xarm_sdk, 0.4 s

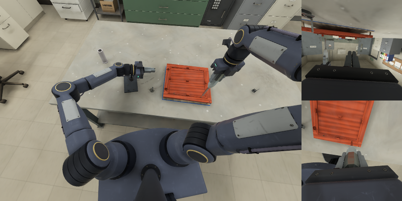R 336 -388 227, 0 0 -100, -2 -100 0, 34. L 559 -111 96, -2 -98 -18, 100 -2 0, 2. Base. Camera 35 -11 690, 45 -7 -89, -16 -99 0
right.set_servo_cartesian([335.5, -388.4, 226.7, -179.8, -0.1, -1.0])
right.set_gripper_position(263)
left.set_servo_cartesian([559.3, -111.3, 95.8, -179.5, 79.9, 89.2])
left.set_gripper_position(14)
base.move(0.0, 0.0, 0.0)

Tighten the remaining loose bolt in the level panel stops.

right.set_servo_cartesian([357.4, -323.0, 243.1, -179.7, 0.0, -0.9])
right.set_gripper_position(8)
left.set_servo_cartesian([559.6, -111.1, 95.5, -179.5, 79.9, 89.3])
left.set_gripper_position(0)
base.move(-0.1, 0.0, 0.0)
